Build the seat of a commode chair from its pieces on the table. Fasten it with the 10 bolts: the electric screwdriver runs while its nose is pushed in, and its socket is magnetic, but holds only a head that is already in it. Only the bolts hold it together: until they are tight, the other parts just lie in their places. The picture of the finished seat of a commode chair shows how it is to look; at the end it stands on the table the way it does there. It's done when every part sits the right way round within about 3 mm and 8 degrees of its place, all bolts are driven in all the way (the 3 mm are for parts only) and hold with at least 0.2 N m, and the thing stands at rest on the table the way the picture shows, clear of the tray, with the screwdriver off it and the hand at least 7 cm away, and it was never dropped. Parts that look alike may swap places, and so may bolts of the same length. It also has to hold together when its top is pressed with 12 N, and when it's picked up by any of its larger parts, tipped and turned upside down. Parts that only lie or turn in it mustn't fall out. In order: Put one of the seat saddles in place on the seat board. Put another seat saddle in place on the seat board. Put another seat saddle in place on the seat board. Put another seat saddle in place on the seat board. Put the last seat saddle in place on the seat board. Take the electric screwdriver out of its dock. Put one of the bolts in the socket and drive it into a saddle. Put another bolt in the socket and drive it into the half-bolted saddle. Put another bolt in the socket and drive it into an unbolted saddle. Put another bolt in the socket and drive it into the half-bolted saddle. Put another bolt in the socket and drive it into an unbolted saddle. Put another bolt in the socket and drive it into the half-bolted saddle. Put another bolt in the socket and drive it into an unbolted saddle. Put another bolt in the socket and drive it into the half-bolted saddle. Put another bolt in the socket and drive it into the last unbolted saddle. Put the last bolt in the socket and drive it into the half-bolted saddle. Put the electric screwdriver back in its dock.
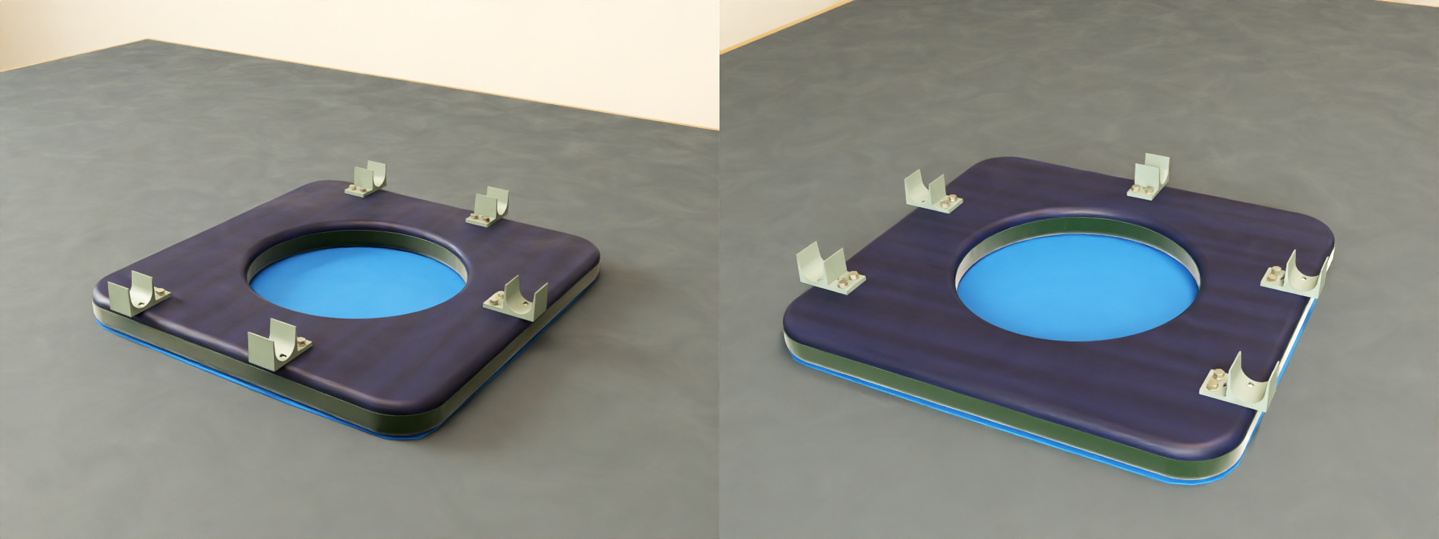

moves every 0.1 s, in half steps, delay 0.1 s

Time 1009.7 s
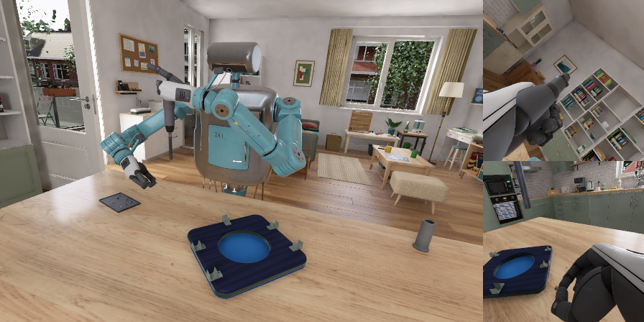C518 R432586438578561512516499401000t518539606i519552608m507543567e379567526 L438502438433489574574503567000t566405579i522467567m505471562e542555437

R522500486505506463500
R524500485505504463500
R525502482505504463500
R525502482505506461500
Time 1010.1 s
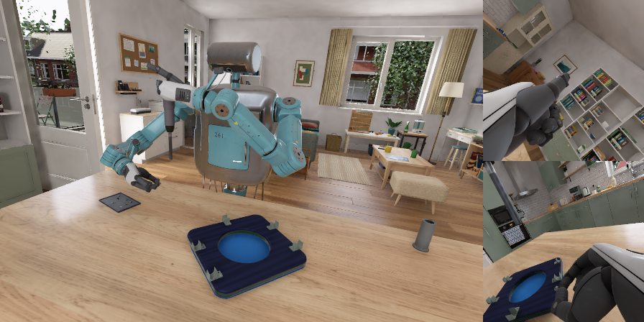C518 R438585434593534511512499401000t518539606i519552608m507543567e386574524 L438502438433489574574503567000t566405579i522467567m505471562e542555437

R525502482505506461500
R526502484505504463500
R526502484504504463500
R526502484503506462500
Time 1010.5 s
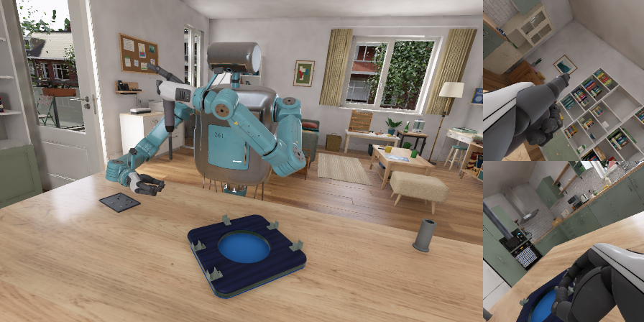C518 R443584430599510509509500400000t518539606i519552608m507543567e395582522 L438502438433489574574503567000t566405579i522467567m505471562e542555437

R526502484503506462500
R524502485503506466500
R521502489502504471500
R516502493502502479500
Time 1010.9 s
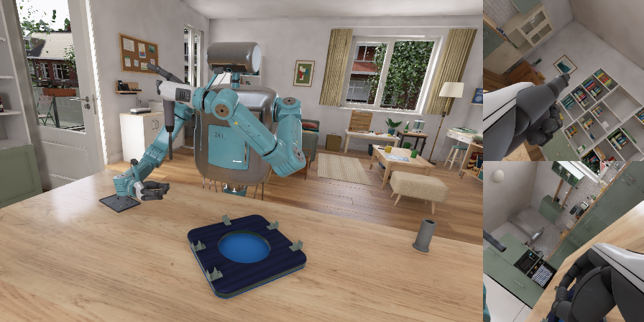C518 R448583427599484505505500400000t518540606i519552608m507543567e406587520 L438502438433489574574503567000t566405579i522467567m505471562e542555437

R510500493501502487500
hold
hold
hold
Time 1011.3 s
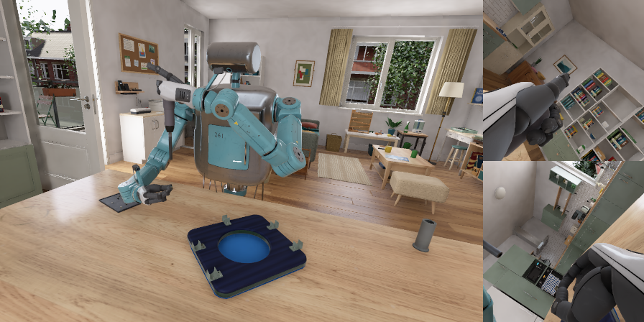C518 R450583426597475504504500400000t518540606i519552608m507543567e408588519 L438502438433489574574503567000t566405579i522467567m505471562e542555437

hold
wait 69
L500508500497498499500
L500520500
L498542501496494500500
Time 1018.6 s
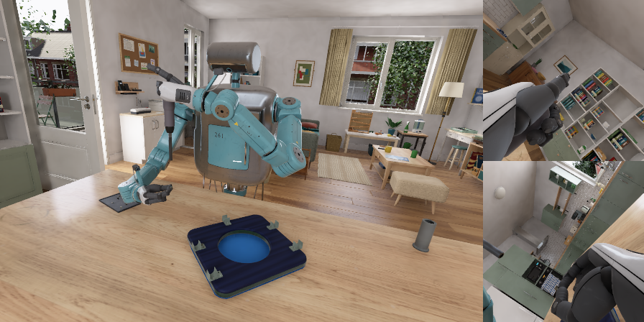C518 R450583426597475504504500400000t518540606i519552608m507543567e408588519 L438505438433490573573504568000t566405579i522467567m505471562e543556438

L498564501494490501500
L498570501494488501500
L498564501496490500500
L497546499
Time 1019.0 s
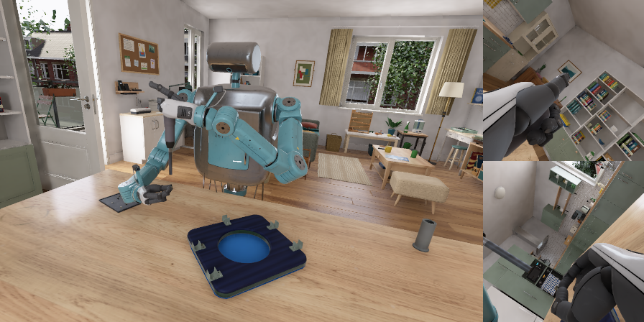C518 R450583426597475504504500400000t518540606i519552608m507543567e408588519 L438519438427492568568506573000t566405579i522467567m505471562e546565443

L500526500
L500510500499500498500
hold
L500500500
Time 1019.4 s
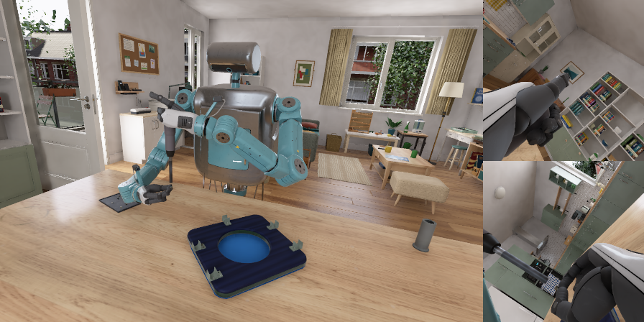C518 R450583426597475504504500400000t518540606i519552608m507543567e408588519 L438522438427492568568506573000t566405579i522467567m505471562e547567444

L500500500497500499500
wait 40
L500498500499498498500
L499498498499494498500
L499498498500490500500
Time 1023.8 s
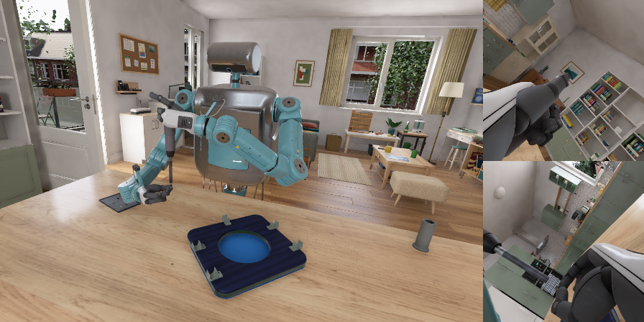C518 R450583426597475504504500400000t518540606i519552608m507543567e408588519 L437522438426492567566506575000t566405579i522467567m505471562e547567444

L498498495500484500500
L495498493502480499500e502506505
L496498495502482499500
L497498497500488500500
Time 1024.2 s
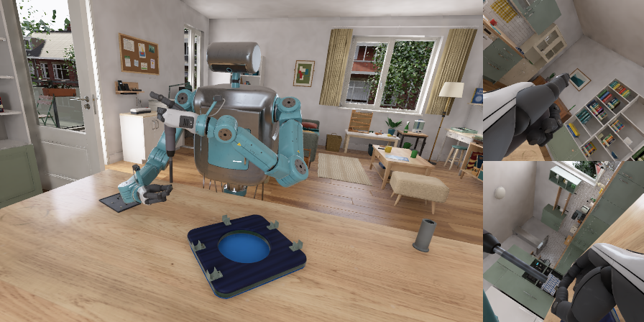C518 R450583426597475504504500400000t518540606i519552608m507543567e408588519 L436521436419491558558505581000t566405579i522467567m505471562e547568445

hold
L500498500
hold
hold
hold
